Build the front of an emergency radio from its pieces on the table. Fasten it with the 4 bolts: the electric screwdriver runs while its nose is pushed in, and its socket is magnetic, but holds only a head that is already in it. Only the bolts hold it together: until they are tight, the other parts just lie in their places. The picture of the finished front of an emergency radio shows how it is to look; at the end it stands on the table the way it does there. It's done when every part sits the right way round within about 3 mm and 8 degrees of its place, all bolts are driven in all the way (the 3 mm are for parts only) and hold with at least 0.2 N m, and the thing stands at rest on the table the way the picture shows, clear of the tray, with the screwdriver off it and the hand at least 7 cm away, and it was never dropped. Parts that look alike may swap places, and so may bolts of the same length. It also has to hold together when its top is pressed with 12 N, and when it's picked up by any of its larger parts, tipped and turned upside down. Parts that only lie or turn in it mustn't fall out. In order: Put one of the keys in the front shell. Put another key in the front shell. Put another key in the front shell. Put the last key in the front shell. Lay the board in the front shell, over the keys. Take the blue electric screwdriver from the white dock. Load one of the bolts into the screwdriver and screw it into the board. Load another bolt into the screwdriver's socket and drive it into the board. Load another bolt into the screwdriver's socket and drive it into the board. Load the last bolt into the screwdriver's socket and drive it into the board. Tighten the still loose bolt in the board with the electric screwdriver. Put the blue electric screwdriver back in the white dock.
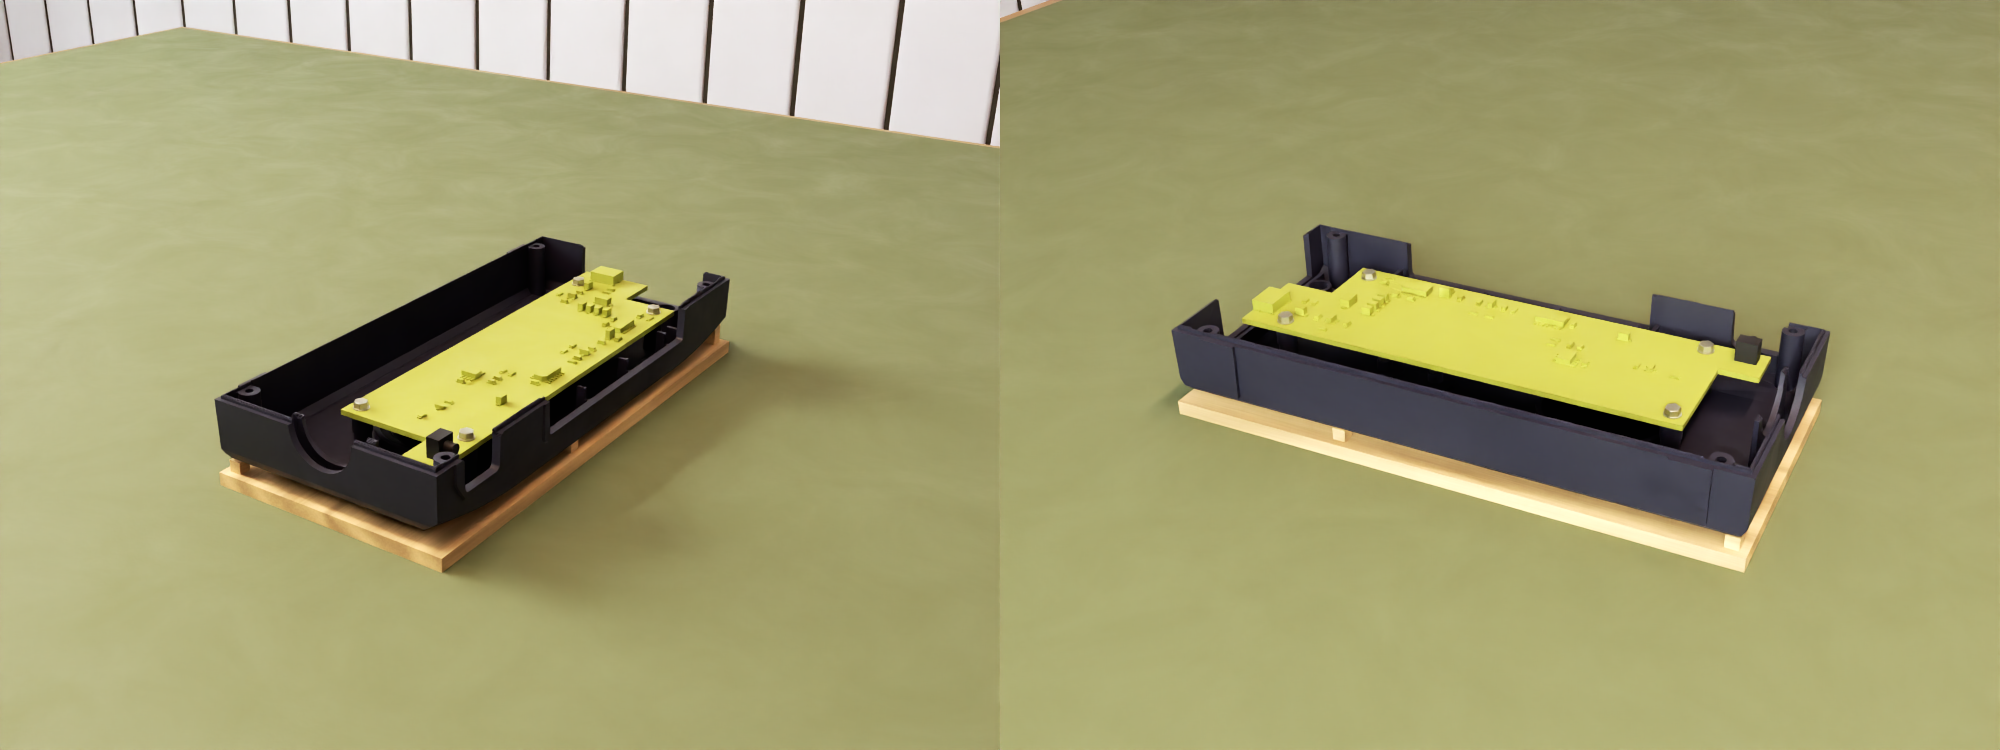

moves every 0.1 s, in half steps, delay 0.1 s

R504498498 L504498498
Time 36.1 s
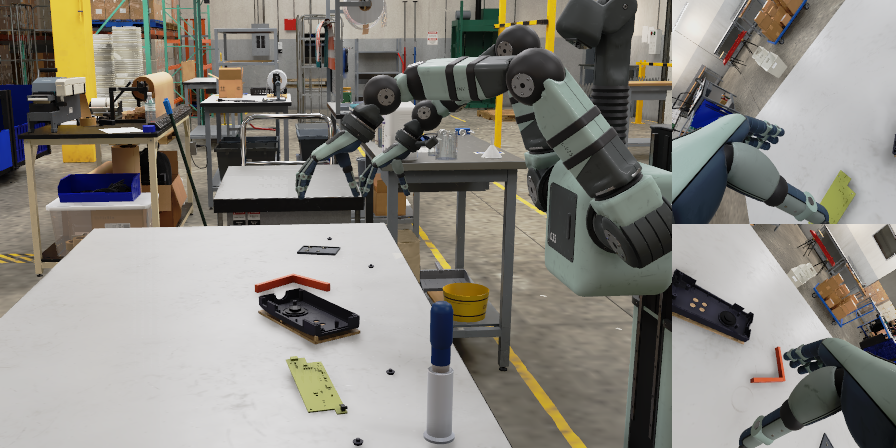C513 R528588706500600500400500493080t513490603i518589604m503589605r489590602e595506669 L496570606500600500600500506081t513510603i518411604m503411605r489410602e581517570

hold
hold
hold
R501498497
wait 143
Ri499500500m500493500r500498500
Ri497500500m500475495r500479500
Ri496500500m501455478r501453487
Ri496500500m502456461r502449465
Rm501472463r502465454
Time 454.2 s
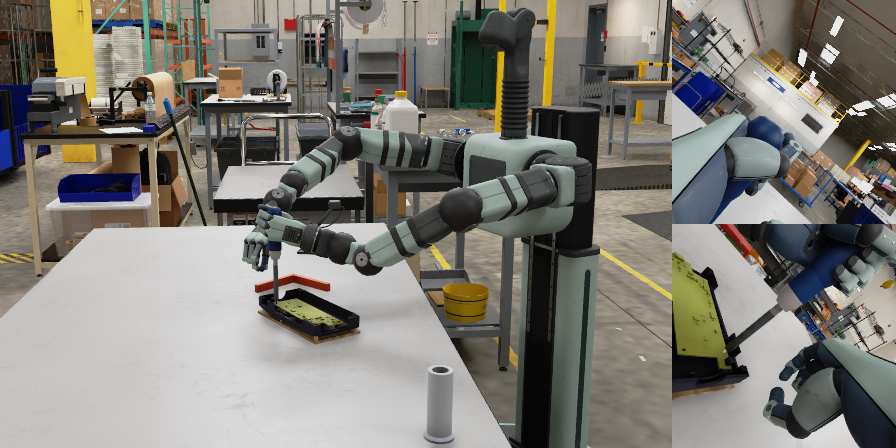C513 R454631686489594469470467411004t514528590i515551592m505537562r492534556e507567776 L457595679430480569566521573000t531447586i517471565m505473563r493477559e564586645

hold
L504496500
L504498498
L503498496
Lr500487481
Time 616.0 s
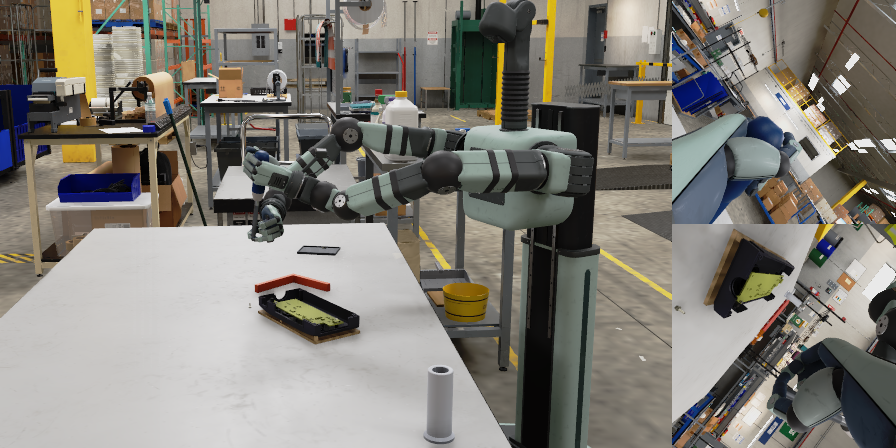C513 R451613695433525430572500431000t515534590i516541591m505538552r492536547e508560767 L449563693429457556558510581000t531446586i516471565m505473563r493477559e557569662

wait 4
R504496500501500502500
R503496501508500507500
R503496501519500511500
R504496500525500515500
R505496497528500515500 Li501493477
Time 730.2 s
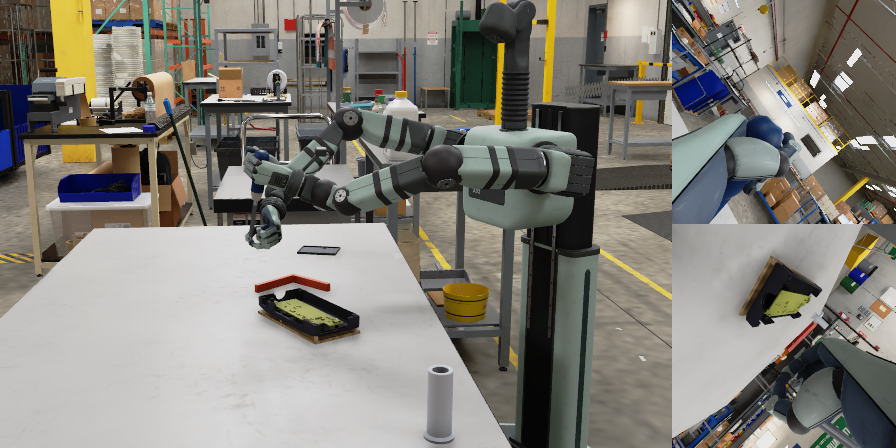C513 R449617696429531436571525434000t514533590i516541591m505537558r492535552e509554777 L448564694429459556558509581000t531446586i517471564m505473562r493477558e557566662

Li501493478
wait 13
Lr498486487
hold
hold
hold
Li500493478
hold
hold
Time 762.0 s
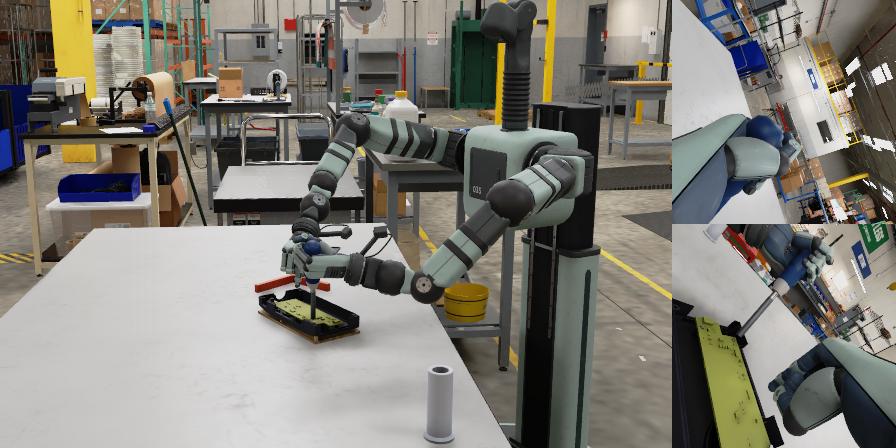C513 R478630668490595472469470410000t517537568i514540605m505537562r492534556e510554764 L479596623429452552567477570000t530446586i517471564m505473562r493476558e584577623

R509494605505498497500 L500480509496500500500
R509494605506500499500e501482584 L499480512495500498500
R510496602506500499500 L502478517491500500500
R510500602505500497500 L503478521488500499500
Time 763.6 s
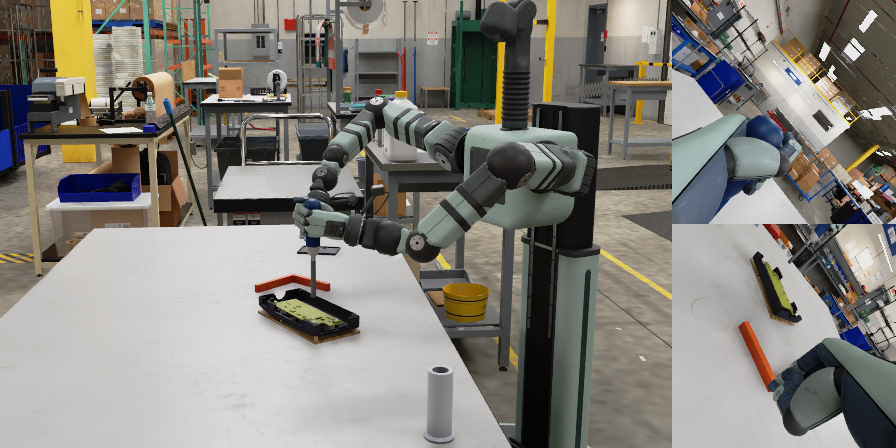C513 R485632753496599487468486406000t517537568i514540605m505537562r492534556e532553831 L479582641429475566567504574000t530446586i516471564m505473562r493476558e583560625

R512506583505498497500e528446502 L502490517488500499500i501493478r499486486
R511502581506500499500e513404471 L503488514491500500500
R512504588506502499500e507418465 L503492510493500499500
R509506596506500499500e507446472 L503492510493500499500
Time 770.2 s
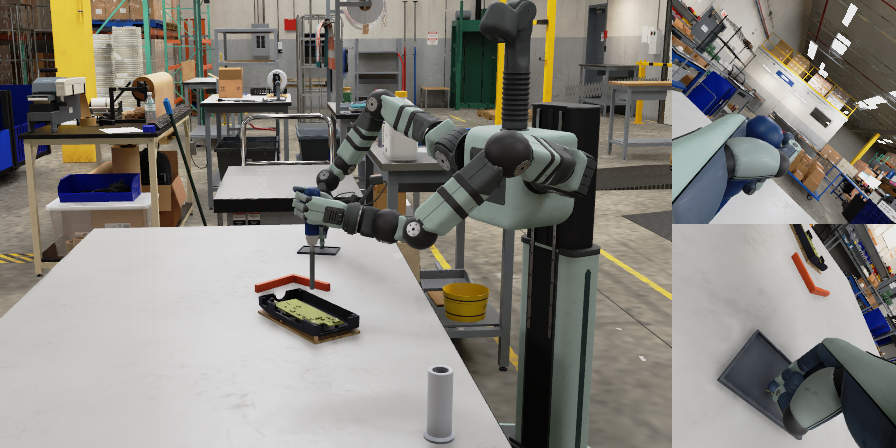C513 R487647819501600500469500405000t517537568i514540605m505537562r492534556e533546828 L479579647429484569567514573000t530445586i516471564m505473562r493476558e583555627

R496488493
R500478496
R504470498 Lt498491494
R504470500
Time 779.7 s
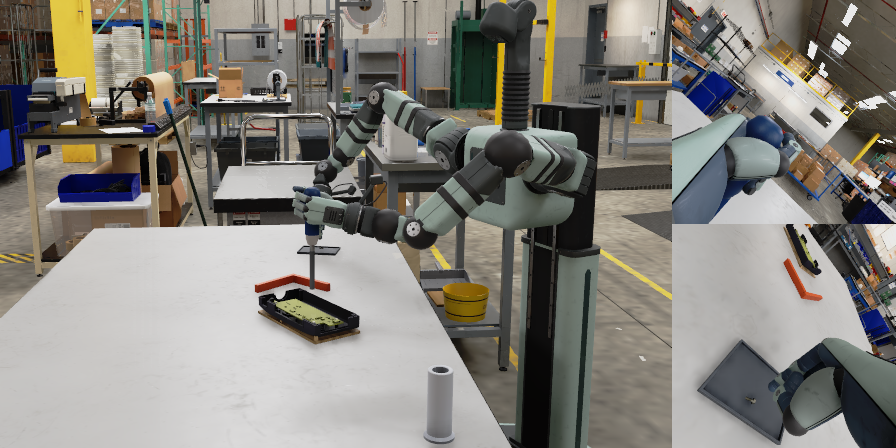C513 R486640818500600500469500405000t517537568i514540605m505537562r492534556e534541826 L479579647429484569567514573000t530446586i517471564m505473562r493476558e583555627

hold
hold
Lt498490493
hold
hold
hold
hold
hold
hold
hold
hold
Li502493478
hold
hold
Li501493478
hold
Lm500490484
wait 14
Lr498486487
hold
hold
Rt500500504i499505501
Rt499496521i498519504
Rt497477535i498536502
Rt496457531i499540500 Li500493478
Rt497459517i500534496
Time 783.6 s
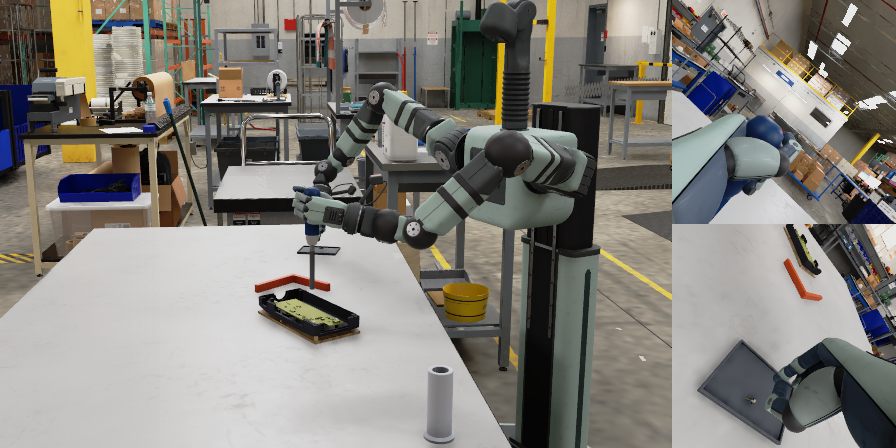C513 R486640818500600500469500405009t516528595i512562608m505537562r492534556e534541826 L479579647429484569567514573000t530446586i517471564m504473562r492476558e583555627

Rt498472503
Rt499487499 Li501493478
Rt499494499 Lt498490493r499486486
hold
hold
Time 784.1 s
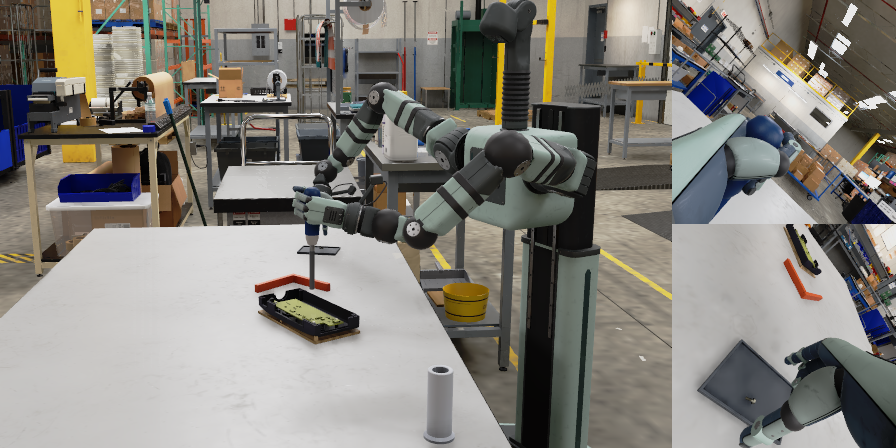C513 R486640818500600500469500405059t512490603i513586605m505537562r492534556e534541826 L479579647429484569567514573000t530445586i516471564m504473562r493476558e583555627

Rt500501500i500499500
R503498501t500504501i500496501
R503500501499496503500t500507501i500493497
R502502504498490501500t500509498i500492492
R502502508498484501500t500511492i500492489
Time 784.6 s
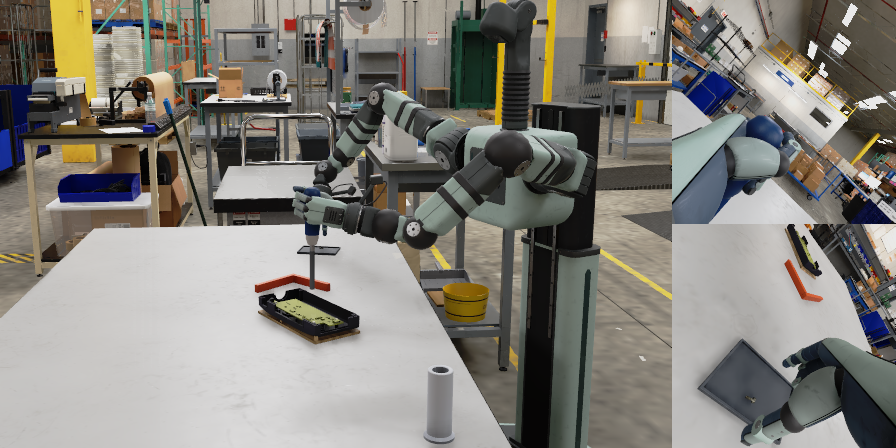C513 R486641818500600499471499404050t513495604i513579606m505537562r492534556e534541826 L479579647429484569567514573000t530445586i516471564m504473562r493476558e583555627

R502502508496480502500t500511488i500493488
R504504507496478502500t500510488i500492492
R504504507496482502500t501510493i501491496 Lt498491493
R503502505498488501500t501510497i501490499
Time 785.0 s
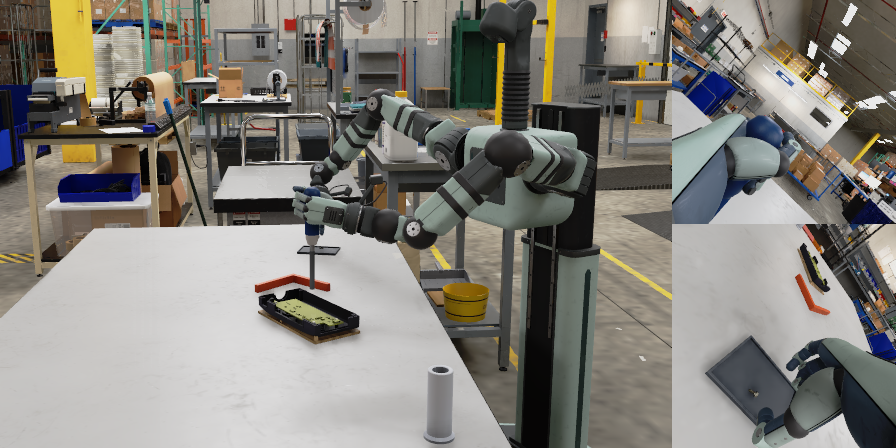C513 R486642819499600497485497401031t513509593i513568592m505537562r492534556e533546828 L479579647429484569567514573000t530445586i516471564m504473562r493476558e583555627

R501500502t501510499i501490500
R502498499500498500500t501509499i501489500
Rt501508499i501495500
Ri501495500 Lt498491495
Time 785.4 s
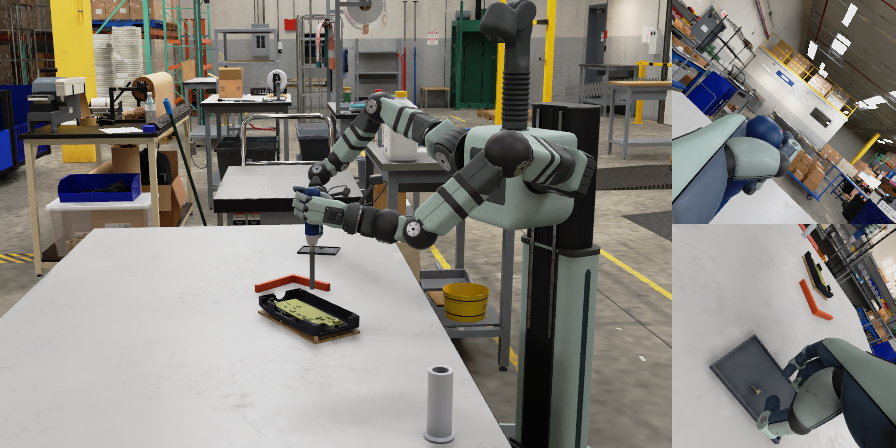C513 R486642820499600496489496401014t514520591i514556592m505537562r492534556e532548828 L479579647429484569567514573000t530445585i516471564m504473562r493476558e583555627

Rt500505500
Rt499495500i500497499m500500499r500500499 Lt498492495m501490484
Rt499496500i500497499m500500498r500500498
Rt500497499
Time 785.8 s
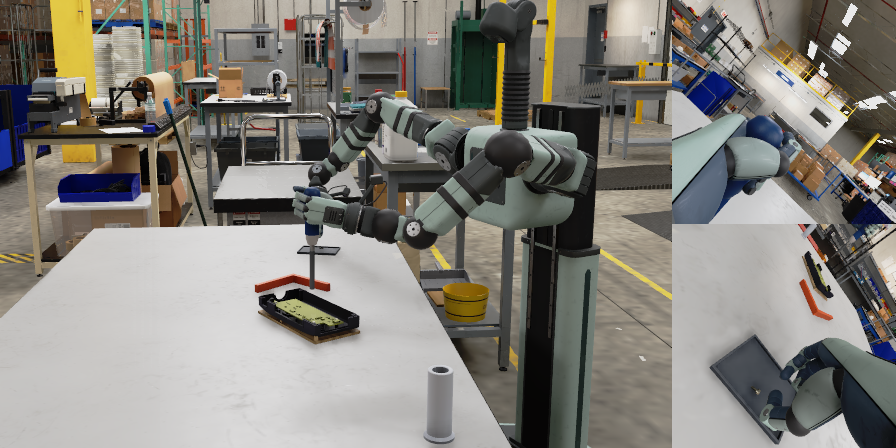C513 R486642820499600496489496401009t514523591i515552592m505537562r492534555e532548828 L479579647429484569567514573000t531445586i516471564m505473562r493476558e583555627

Rm500500498
Rr499501499
Rm500500499
Li502493478
Rr500500499
Lm500490484
Li501493478
hold
hold
Lr498486486
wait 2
R504500500t500501500m500500499
R504504500500498500500
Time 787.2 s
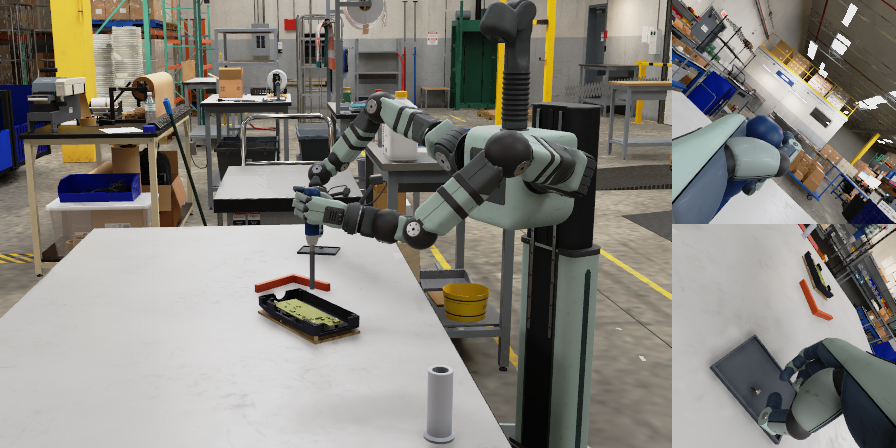C513 R486642820499600496489496401010t514521590i515551591m505537559r491534552e532548828 L479579647429484569567514573000t531445585i517471564m505473562r493476558e583555627

R506512499m500500499r500500499
R508520498500496500500i500499500m500500499
R509526500m500500499
R507526501500496500500 Lt497491495
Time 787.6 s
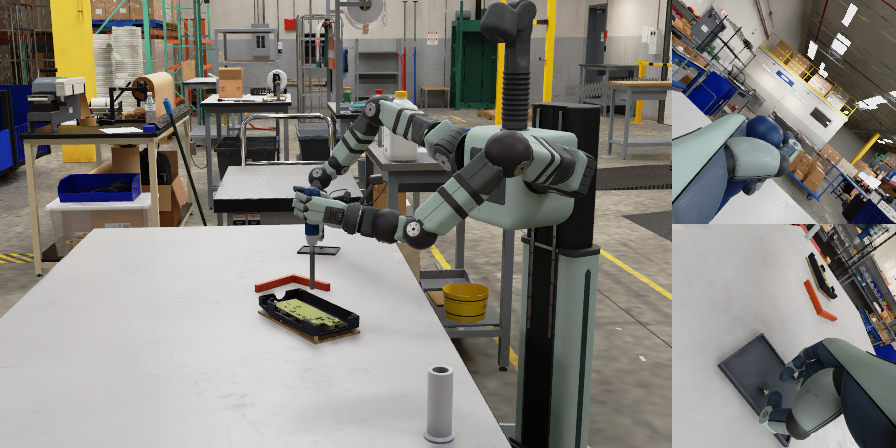C513 R487646820500600496491496400008t514522590i515550591m505537558r491534551e531550829 L479579647429484569567514573000t531445585i517471564m505473562r493476558e583555627

R507524501t500501500
R506518499
R504510498
R504506498
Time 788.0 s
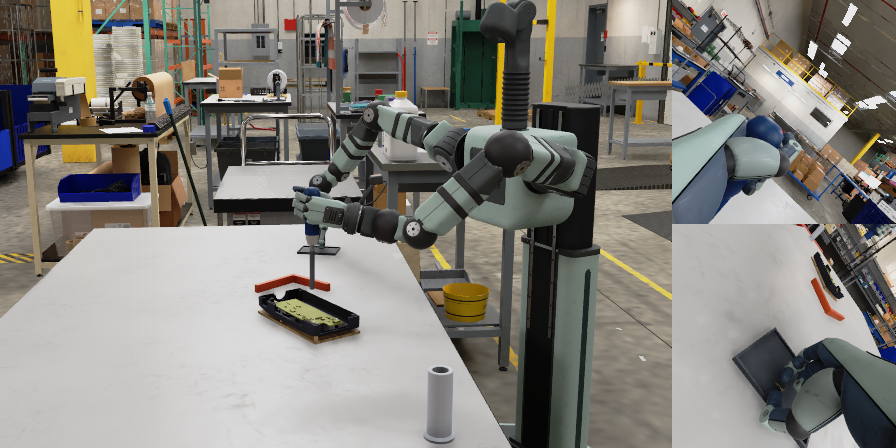C513 R487651820500600496493496400007t514523589i515550591m505537558r491534551e530554829 L479579647429484569567514573000t530446586i517471564m505473562r492476558e583555627

R504506498 Li500493478r499486487
R502506499
Ri500497499
R504504498 Li501493478
Ri500497500
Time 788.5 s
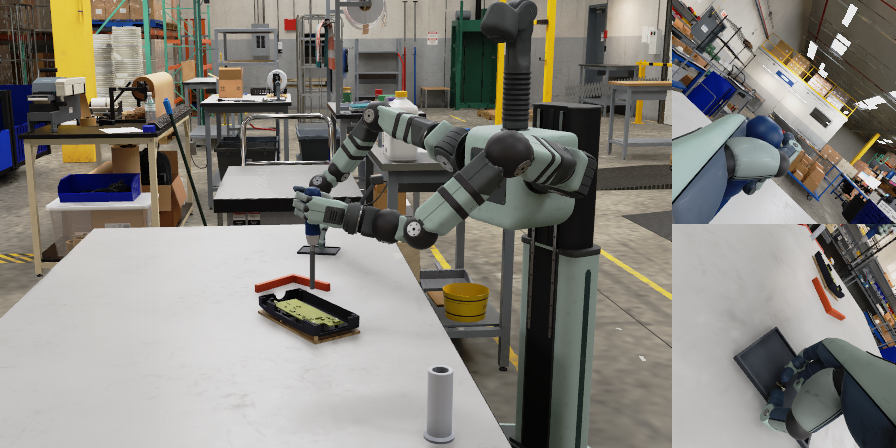C513 R487651820500600496493496400006t514524588i515549591m505537558r491534551e530554829 L479579647429484569567514573000t530446587i516471564m505473562r493476558e583555627

Rt500500502
Ri500499500
Ri500499500
Rt500500501i500498499
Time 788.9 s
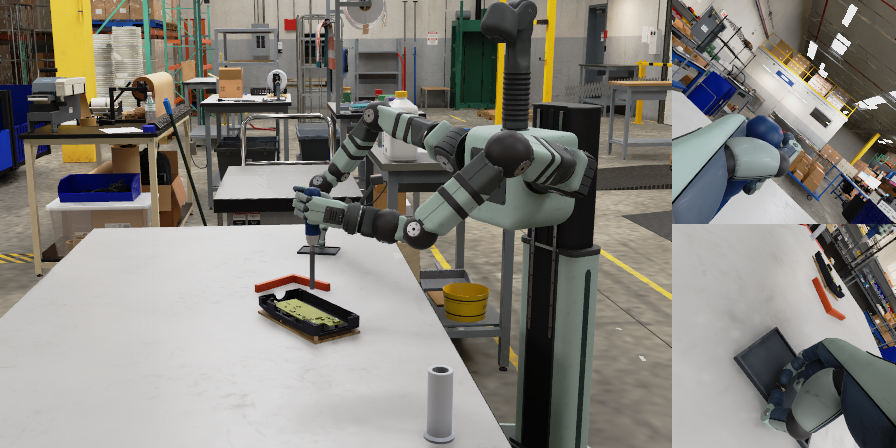C513 R488651820500600496493496400004t514525588i516547591m505537557r491534551e530554829 L479579647429484569567514573000t530446587i516471564m505473562r493476558e583555627

Rt500500501i500498500 Lt498491493
hold
Rt500500501
Rt500501502i500499500 Lt498491494
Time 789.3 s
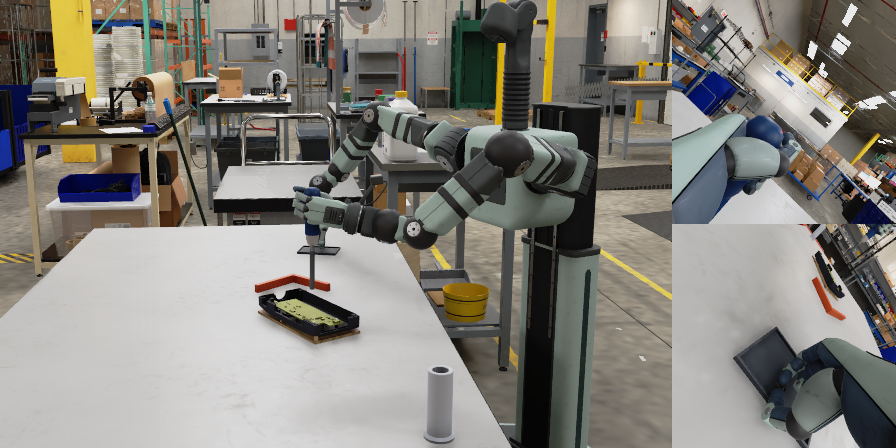C513 R487651820500600496493496400003t514526588i516545591m505537557r491534551e530554829 L479579647429484569567514573000t530445586i516471564m505473562r493476558e583555627

Lm500490484
Ri500499500
Rt500501501i500498500
hold
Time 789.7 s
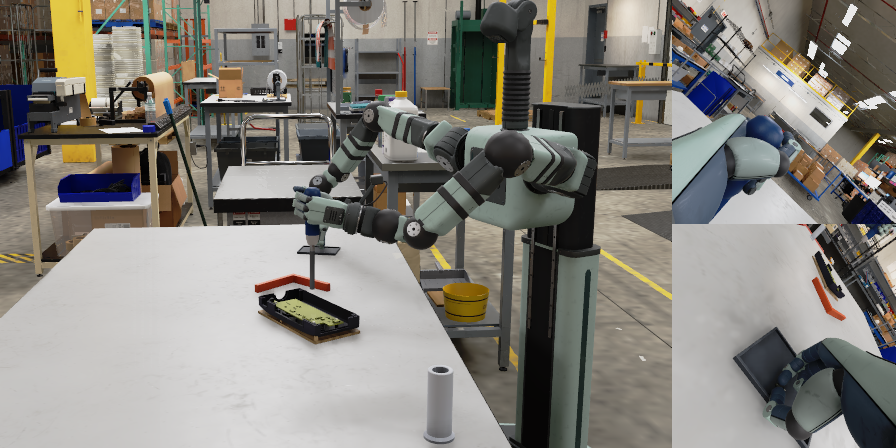C513 R487651820500600496493496400001t514527589i516545591m505537557r491534551e530554829 L479579647429484569567514573000t530445585i516471564m505473562r493476558e583555627

Ri500498500
Rt500501501i500498499
Ri500498499
Rt500501501i500498499
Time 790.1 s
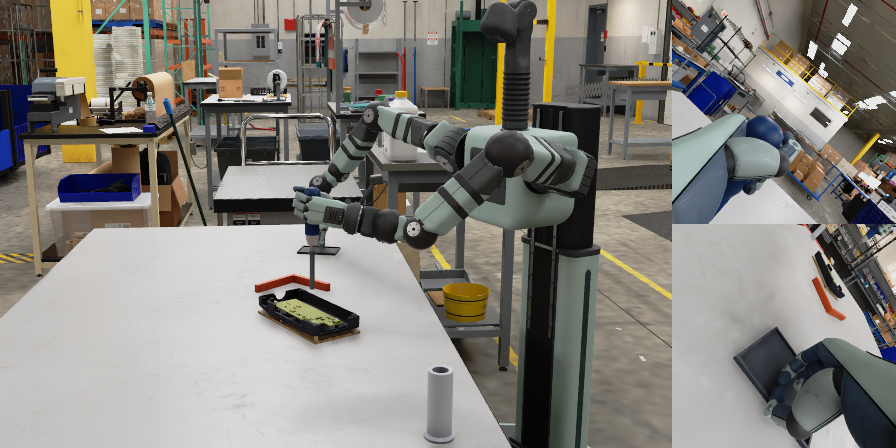C513 R487651820500600496493496400000t514529588i516543591m505537557r491534551e530554829 L479579647429484569567514573000t530445585i516471564m504473562r493476558e583555627

Lr498486486
Rt500501501i500498500
hold
Rt501501501
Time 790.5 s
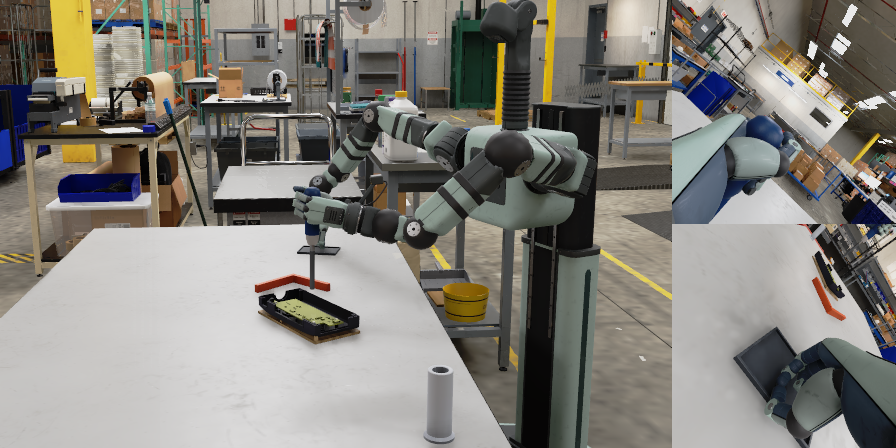C513 R488652820500600496493496400000t514530589i516542591m505537557r491534551e530554829 L479579647429484569567514573000t530445585i516471564m504473562r493476558e583555627

Rt501502501i501497499 Li502493478
R504498498
R504496498i501497498
R503494496t501503500 Li501493478
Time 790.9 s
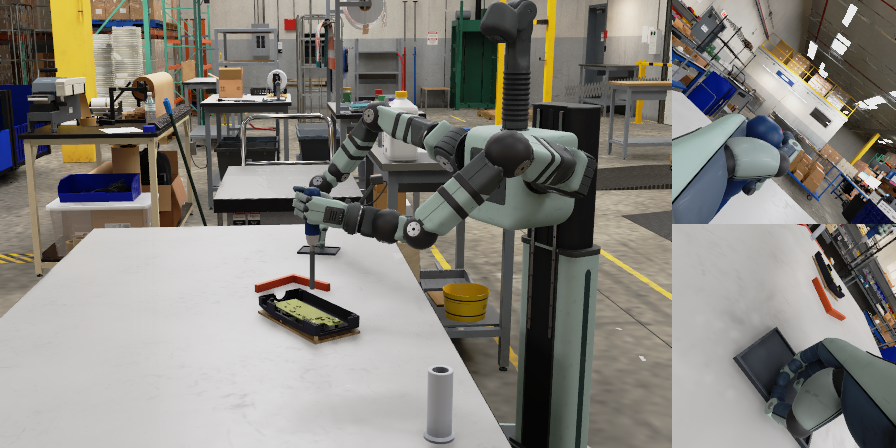C513 R488651820500600496493496400000t514530590i517541592m505537557r491534551e530554829 L479579647429484569567514573000t530445585i517471564m504473562r492476558e583555627

R501490493498500501500i500497498
R499488489496500502500
R498492487494500501500
R498498487494500501500t500503498
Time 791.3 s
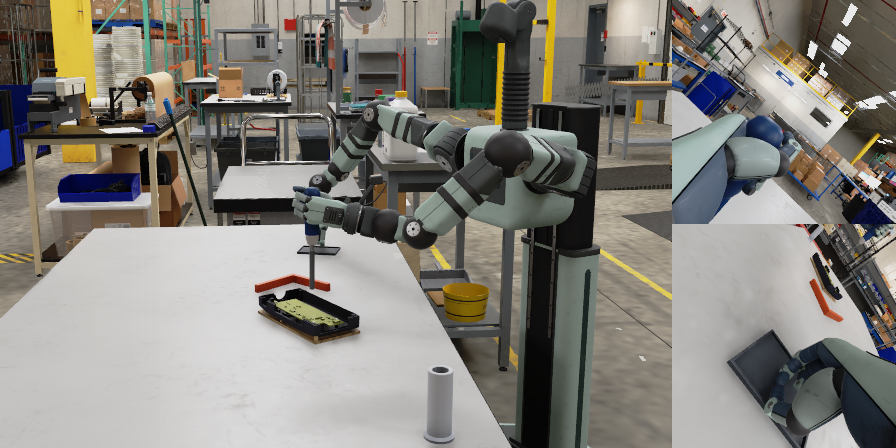C513 R487650819500600495493495400000t515530591i517541591m505537557r491534551e530553829 L479579647429484569567514573000t530445585i517471564m504473562r492476558e583555627

R497500490
R499500494498500501500
R501498497498500501500
Lr499486486
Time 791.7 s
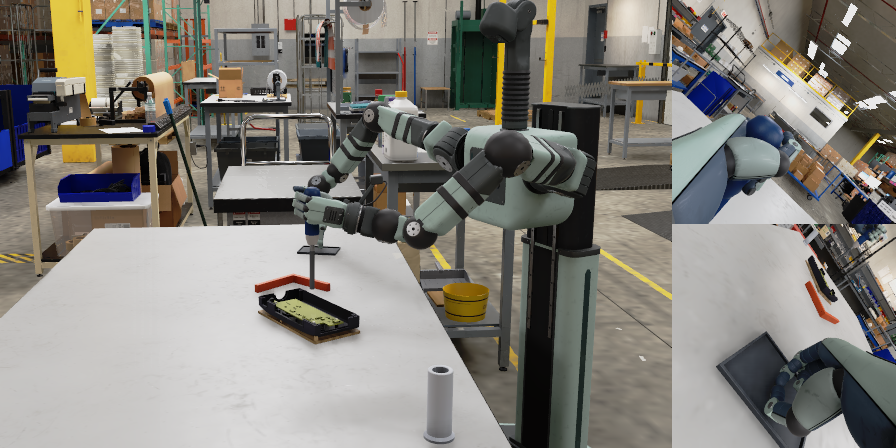C513 R486650816499600492492492401000t514530590i517541591m505537557r491534551e530555830 L479579647429484569567514573000t530445585i517471564m504473562r492476558e583555627

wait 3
R504498498t500504498
Rt501505498i501496498m500500499r500501499
R504500498m500500498r500501498
R504504498i500496497
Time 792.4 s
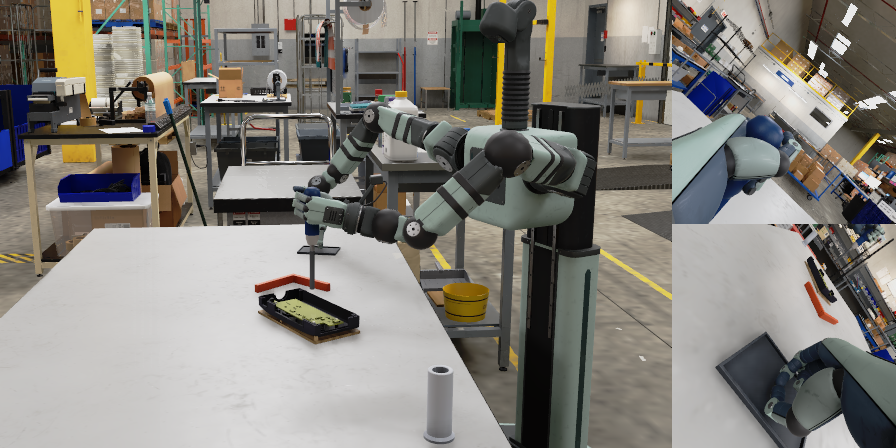C513 R486650816499600491493491401000t514530590i517541591m505537557r491534551e530555830 L479579647429484569567514573000t530445585i517471564m504473562r493476558e583555627

R504506498m500500498r500501498
R502506499m500501498
R502504499t501504498i500496497r500500499
R502504499t500501499i500498499m500500501r500499500
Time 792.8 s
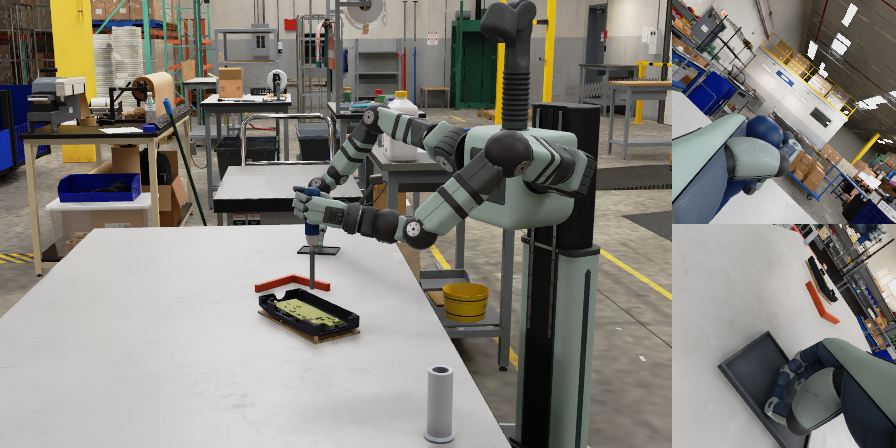C513 R486652816499600491493491401000t515531590i516541591m505537555r491536549e530556830 L479579647429484569567514573000t530445585i517471564m504473562r493476558e583555627

Rt500499500i501500500r500499501
R503504501i501501501r500500501
Rt500499501
Rt500498501i501502501
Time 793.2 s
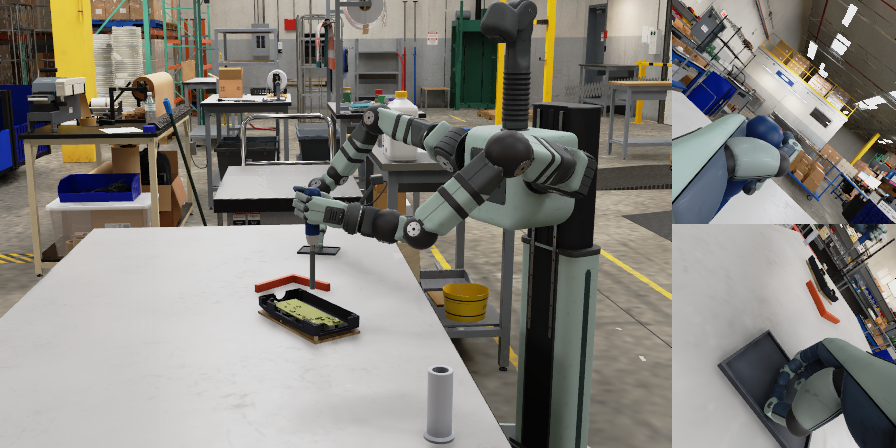C513 R486652816499600491493491401000t515530589i517542591m505537556r491535549e530556830 L479579647429484569567514573000t530445585i517471564m504473562r493476558e583555627

Rt499496501i500504502 Li500493478m501490484
Rt499495501i500504502
Rt499494501i500505502 Lr498486487
R504502500t499494502
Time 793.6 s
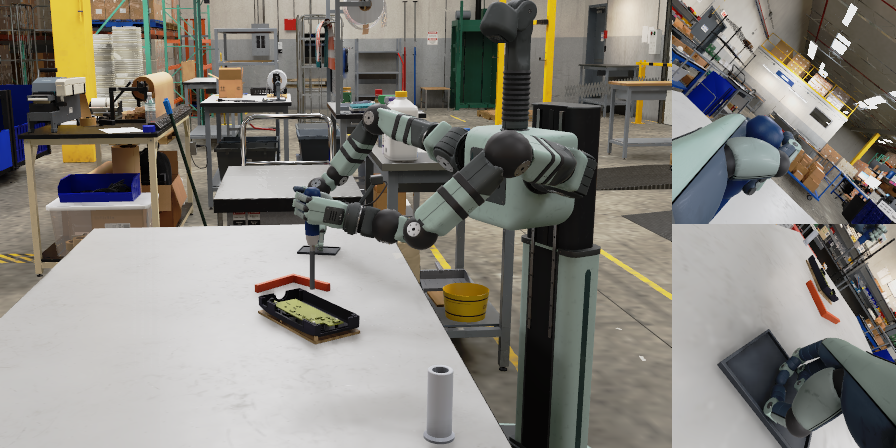C513 R486652816499600491493491401000t515530589i517543591m505537556r491535549e530557830 L479579647429484569567514573000t530445585i516471564m505473562r493476558e583555627

Rt499494502i501504503 Li501493478
Ri501504502
Rt500498502i498503501m500500507r500498506
Rt500501501i498499500 Lm500490484
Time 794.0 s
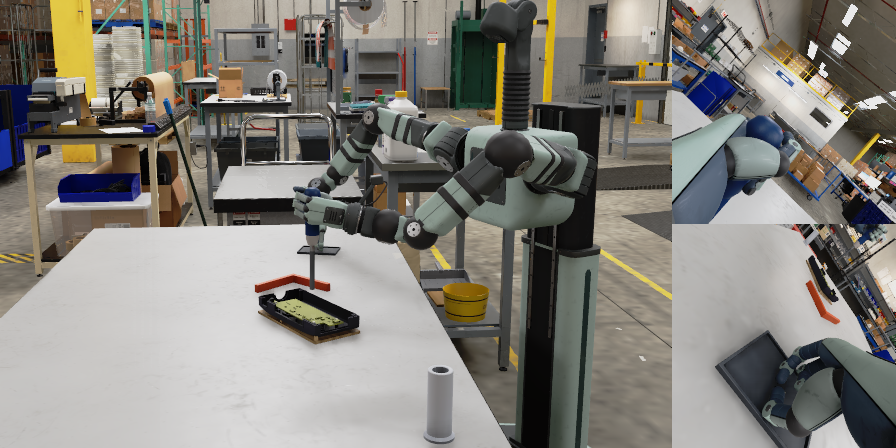C513 R486652815499600491493491401001t515528590i518545592m505537556r491535549e530556830 L479579647429484569567514573000t530445585i516471564m505473562r492476558e583555627

Rt500502501i498496500
Rt500504501
Rt500504501
Rt500504501 Lr499486486
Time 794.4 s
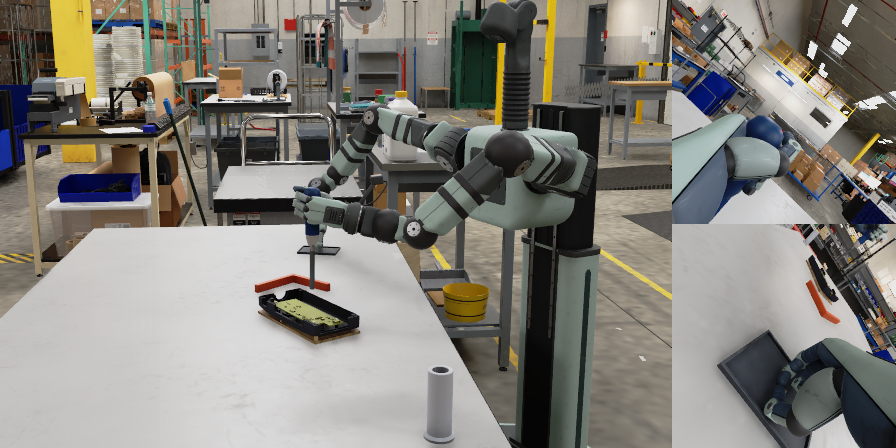C513 R486652816499600491493491401000t514530590i516543591m505537562r491533555e530556830 L479579647429484569567514573000t530445585i516471564m505473562r492476558e583555627

Rt500500499i500498499
R503502501t501502498i501496497m500500497r500500498
hold
R504496500t501503499i501496498r500500497
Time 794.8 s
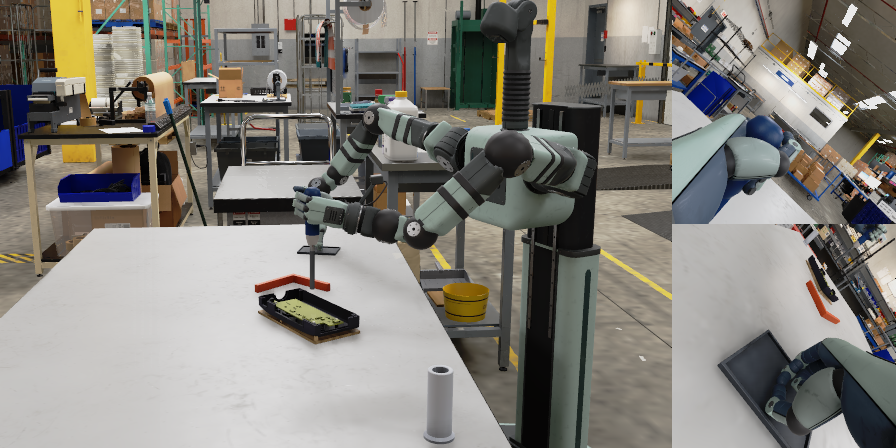C513 R486652816499600491493491401000t514531590i516542591m505537562r491533555e530556830 L479579647429484569567514573000t530445585i516471564m505473562r493476558e583555627

R505490502m500500497 Lt497491495
R504486500r500500498
R504484500m500500497r500500498
R503486501m500500497r500500498
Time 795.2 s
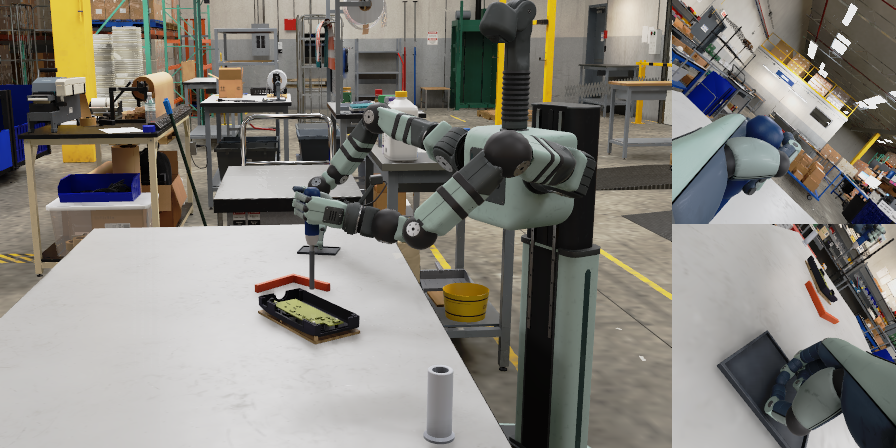C513 R486651816499600491492491401000t515531590i517542591m505537558r491533552e530555830 L479579648429484569567514573000t530446586i516471564m505473562r493476558e583555627

R502488499r500500498
Rm500500498r500501498 Lt498491494
hold
hold
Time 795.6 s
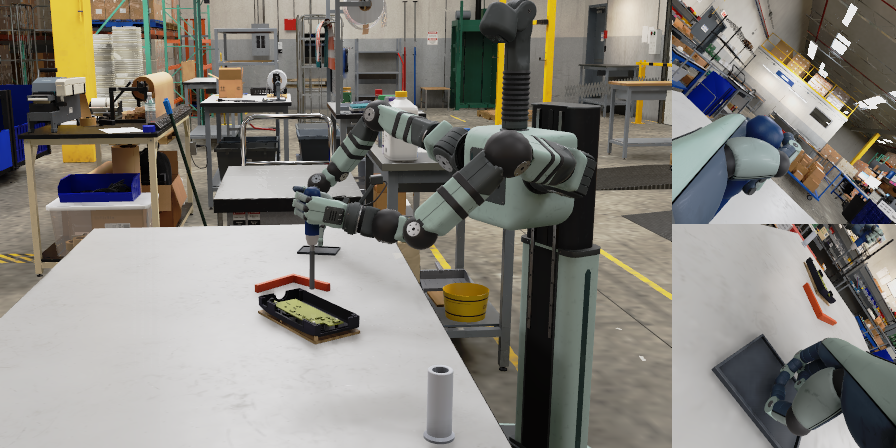C513 R486649816499600491493491401000t515531590i517542591m505537555r491534550e531554830 L479579647429484569567514573000t530446587i516471564m505473562r493476558e583555627

Rr500501499
hold
Rt500504498i500496497
R503496501t501508496i501493495 Lt498491493
R503492501t501510495i502491494m500501499 Li502493478
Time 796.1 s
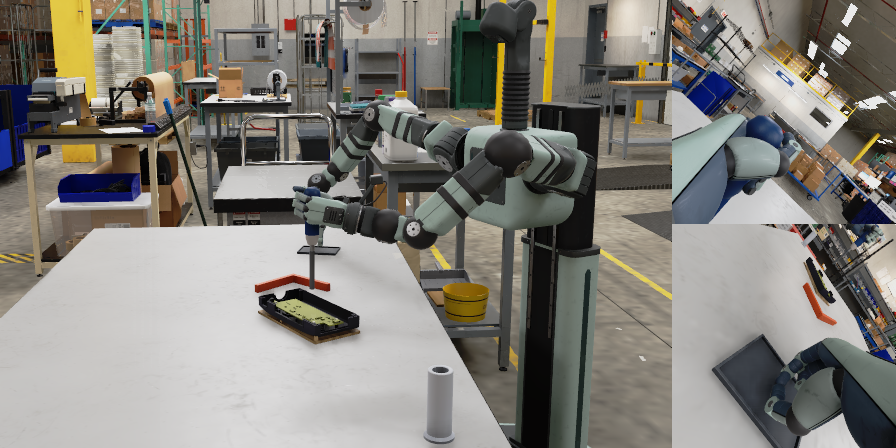C513 R486649816499600491493491401000t515531590i516542591m505537555r491535548e531554830 L479579647429484569567514573000t530446586i516471564m505473562r493476558e583555627

R504486500r500501499
R504484498t501510495i502490494m500501499
R503488501i502490493m500500499 Li501493478
hold
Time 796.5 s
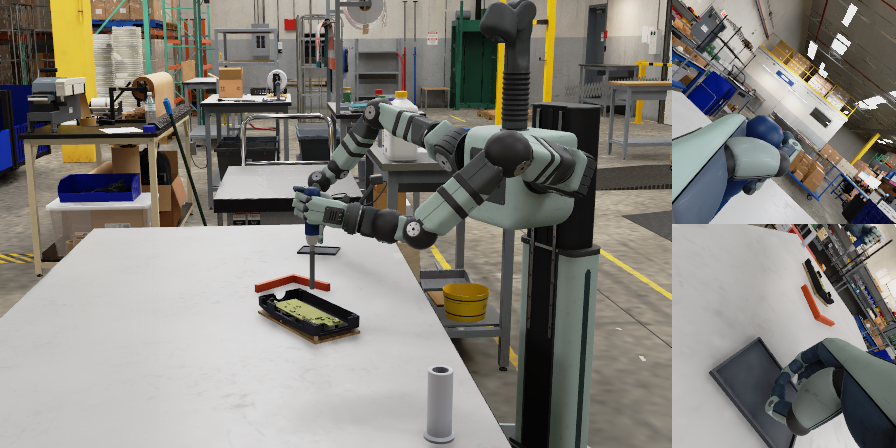C513 R486646816499600491492491401000t515532590i516542592m505538554r491536547e531552829 L479579647429484569567514573000t531445585i517471564m505473562r493476558e583555627

R502496499
Lt498492495
hold
hold
hold
Lr498486487
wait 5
L503496501
L500494504
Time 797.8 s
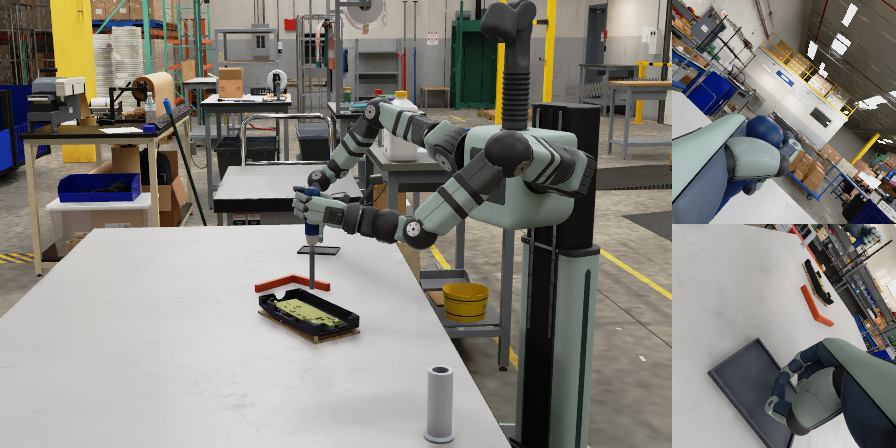C513 R486646817499600491493491401000t515532590i516542592m505538553r491536547e531552829 L479579647429484569567514573000t531445585i517471564m505473562r492476558e583555627

L497490508500500500500
R502494499 L495488509t497491495r499486487
R504492498 L495488509503500501500i500493478m500490484
R504488498 L492484515503498501500
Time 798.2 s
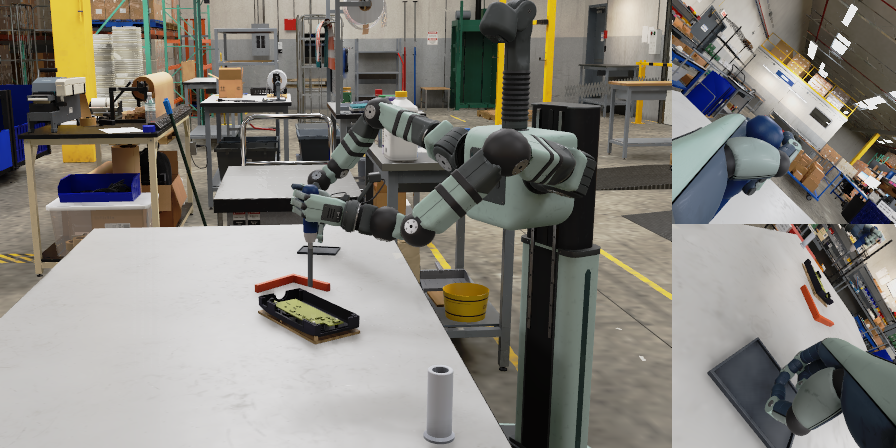C513 R486646817499600491492491401000t515532590i516542592m505538553r491536547e531552829 L478578649429484569567514573000t531445585i517471564m505473562r493476558e582554627

R502484495501500502500 L487480524503498501500
R501478484501498506500 L485476529504500503500i501493478
R500472469501496511500 L485476529504500503500
R497464448501494515500e500454473 L484476530503498501500r499486486
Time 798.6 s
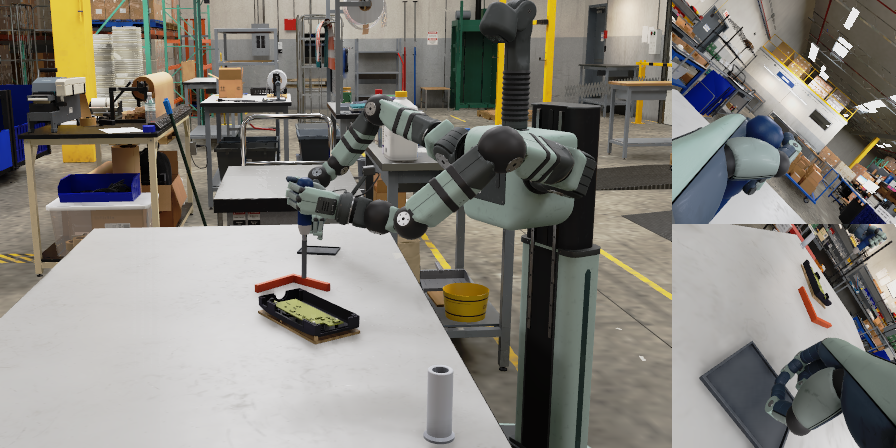C513 R486643815497600491493491401000t515532590i516542592m505538553r491536547e531549828 L474574654429481568567513574000t530446586i516471564m504473562r493476558e580553630

R496460433502492521500 L483476533505498502500
R494462425501490524500 L484478535505498502500
R494464420502490526500 L482478536504498503500
R495466416502490526500 L480476536504498503500
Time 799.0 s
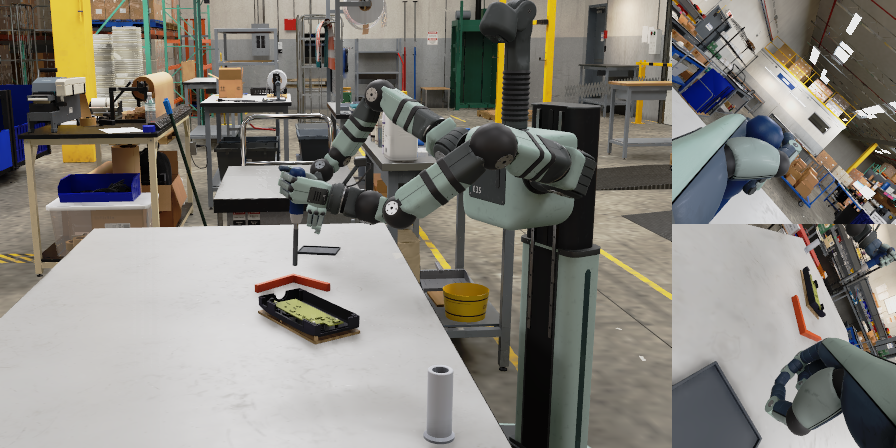C513 R484635802483598492500492400000t515532590i516542592m505538553r491536547e531538821 L470570661429477566566511575000t530446586i516471564m504473562r493476558e576552633

R494466414500490527500 L480478536505498502500
R492468415498490528500 L480480536505498502500
R492472415498490528500 L480480536505498502500
R492474415498490528500e499482471 L480480536504498503500
